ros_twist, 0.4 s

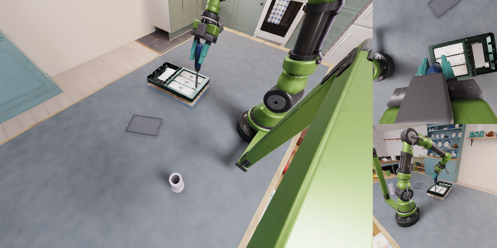R 350 20 216, -4 49 -87, 99 11 1, 33. Camera 27 448 533, 36 -41 -84, -75 -67 0

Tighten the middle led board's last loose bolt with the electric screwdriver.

twist: {linear: {x: 0.001, y: -0.012, z: 0.020}, angular: {x: 0.00, y: 0.00, z: 0.00}}
gripper: {position: 0.000}
